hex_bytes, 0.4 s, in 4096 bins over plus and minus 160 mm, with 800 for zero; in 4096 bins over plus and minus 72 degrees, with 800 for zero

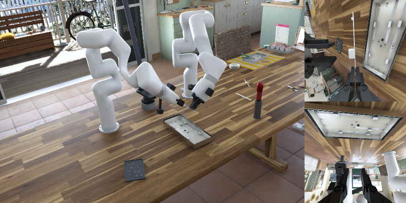R 81 698 1330, 61 68 41, -56 0 83, 27. L 164 728 1330, -59 71 -39, 59 71 39, 2. Camera 920, -4 46 89, 100 8 0

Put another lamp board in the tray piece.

7C47F08FC7DD7F0812B25800800800800800800FFF
